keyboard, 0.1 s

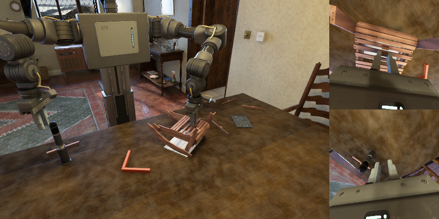R -473 374 601, 0 100 0, 3 0 -100, 22. L 138 508 812, 0 100 0, -55 0 -84, 17. Base. Camera 657, -1 47 88, 100 2 0

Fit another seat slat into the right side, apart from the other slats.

L> f2 x17
